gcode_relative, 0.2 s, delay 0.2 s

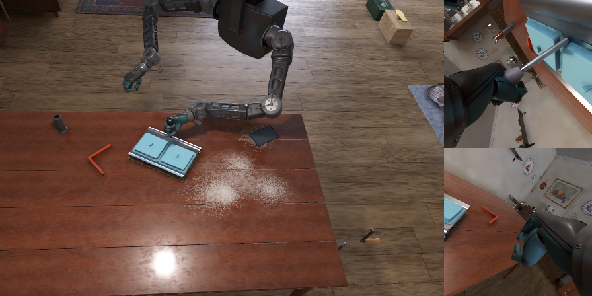R 620 -261 149, 42 0 -91, 91 0 42, 3, tips 17 34 106, 18 60 108, 6 43 74, -10 40 66. L 696 110 173, 90 43 -6, -43 90 5, 0, tips 36 -63 103, 20 -35 71, 6 -34 71, -9 -31 65. Base. Camera 1318 882 1419, -49 -35 -80, -66 74 8

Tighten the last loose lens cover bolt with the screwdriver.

T1 G91 G1 X0.0 Y0.0 Z0.0 A0.0 B0.0 C0.0 S2.4
T2 G91 G1 X0.5 Y-3.2 Z-0.4
